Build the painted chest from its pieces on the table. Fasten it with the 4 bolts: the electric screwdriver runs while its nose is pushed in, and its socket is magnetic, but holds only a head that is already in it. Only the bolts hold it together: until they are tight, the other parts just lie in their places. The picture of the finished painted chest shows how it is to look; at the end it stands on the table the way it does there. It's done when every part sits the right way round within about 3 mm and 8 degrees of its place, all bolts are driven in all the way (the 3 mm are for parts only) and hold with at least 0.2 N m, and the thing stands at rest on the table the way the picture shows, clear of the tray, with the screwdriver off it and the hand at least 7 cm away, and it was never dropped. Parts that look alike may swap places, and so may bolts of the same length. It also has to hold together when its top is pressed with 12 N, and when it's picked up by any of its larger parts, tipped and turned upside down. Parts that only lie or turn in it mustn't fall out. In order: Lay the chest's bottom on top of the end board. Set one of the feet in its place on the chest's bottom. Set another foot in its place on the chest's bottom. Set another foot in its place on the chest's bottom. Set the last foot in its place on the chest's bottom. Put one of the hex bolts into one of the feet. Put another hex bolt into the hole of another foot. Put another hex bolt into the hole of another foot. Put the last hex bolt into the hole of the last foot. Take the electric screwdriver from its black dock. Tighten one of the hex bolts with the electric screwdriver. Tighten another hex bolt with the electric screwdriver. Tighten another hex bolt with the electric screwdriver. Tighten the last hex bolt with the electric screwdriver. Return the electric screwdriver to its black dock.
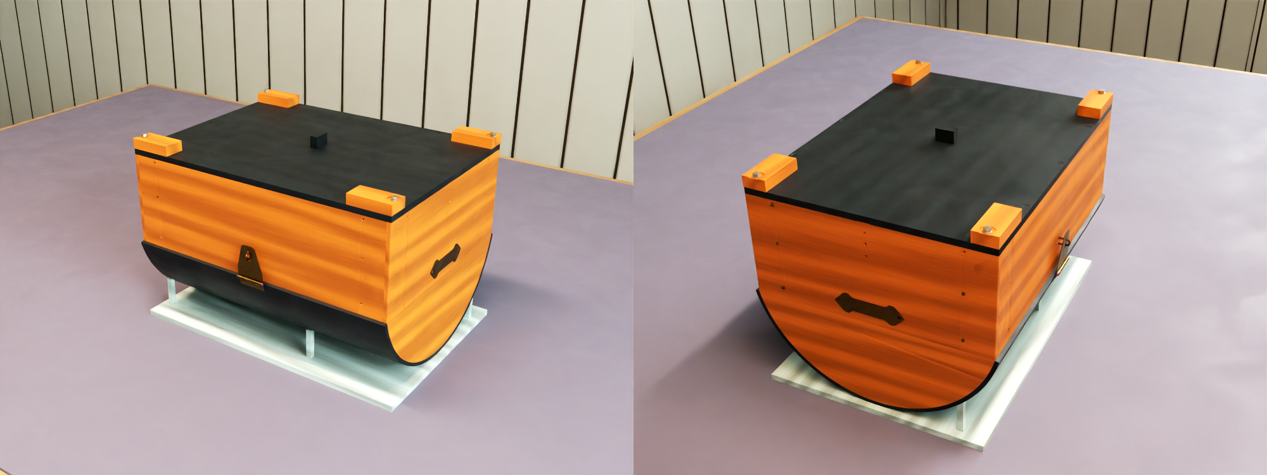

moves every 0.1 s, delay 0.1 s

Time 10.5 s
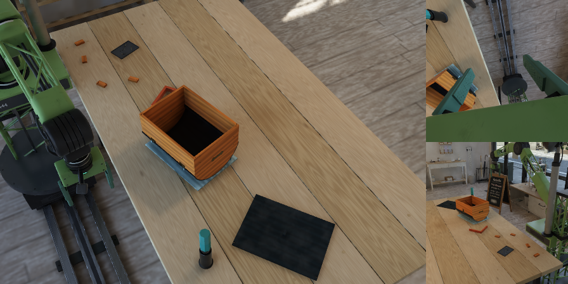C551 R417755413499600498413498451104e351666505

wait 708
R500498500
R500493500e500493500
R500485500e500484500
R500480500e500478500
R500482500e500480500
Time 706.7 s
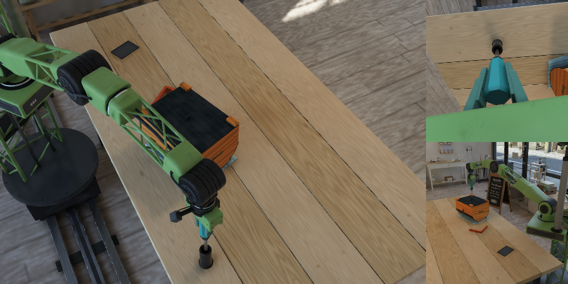C551 R493789404499600500437500578032e411712483

R499509501
R499512501
R499515500
R500519500
R500520500
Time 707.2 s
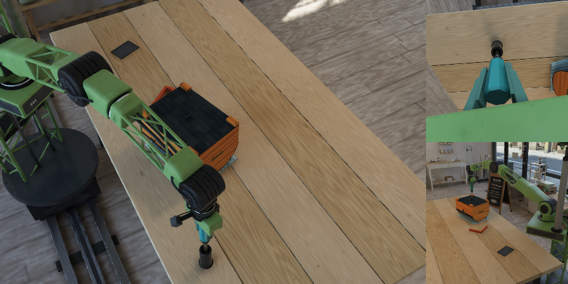C551 R493797404499600500437500578032e411713482

R500520500
R499521499
R499519500
R500515501
R501511501
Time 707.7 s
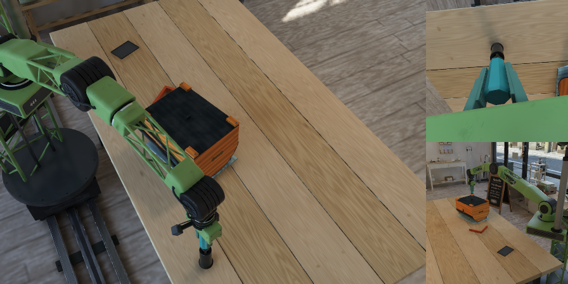C551 R493808404499600500437500578032e412717481

R500508500
R499506500
R499503500
hold
hold
R500501501
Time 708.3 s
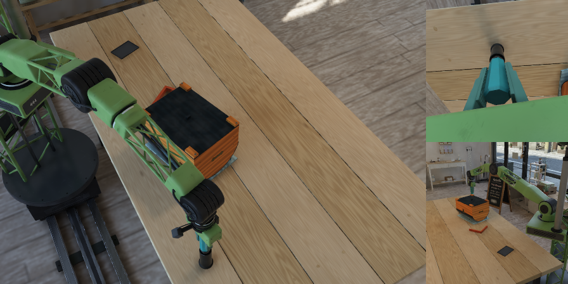C551 R493811404500600500437500578032e412718481

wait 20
R500500501
R500500501501500500520
hold
hold
hold
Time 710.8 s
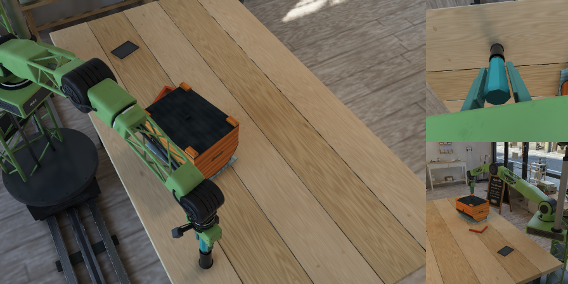C551 R493811404500600500437500578045e412718481

hold
hold
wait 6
R500499500
R500491500
R500481500
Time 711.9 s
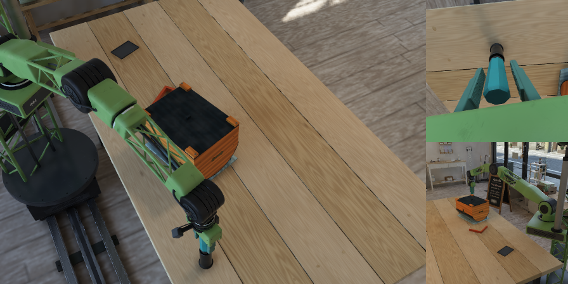C551 R493811404500600500437500578052e412718481

R500470499
R500465499
R500463500
R500463500
R501468500
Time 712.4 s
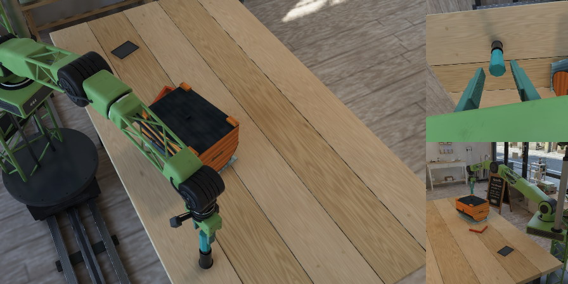C551 R493794404500600500437500578052e411713482

R500475501
R500486501
R500495501
R500500500
hold
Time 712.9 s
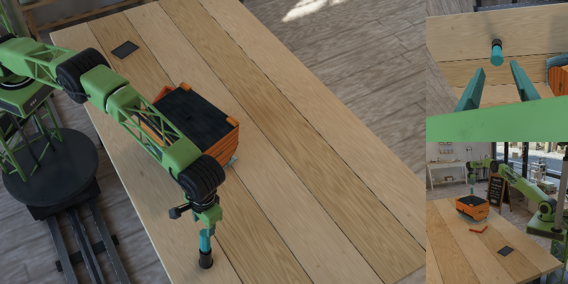C551 R493785404500600500437500578052e410710483

hold
hold
hold
hold
hold
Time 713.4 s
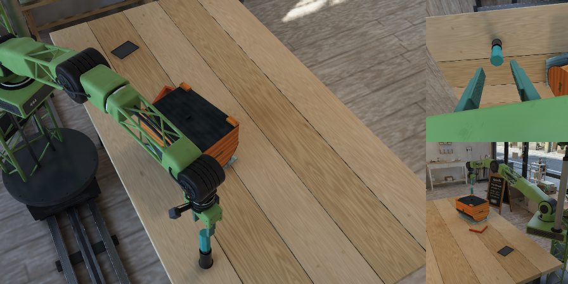C551 R493785404500600500437500578052e410710483

hold
hold
hold
hold
hold
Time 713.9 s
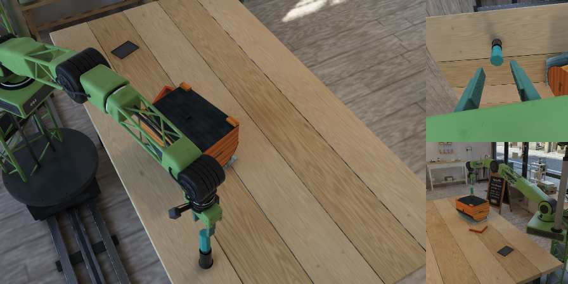C551 R493785404500600500437500578052e410710483

done
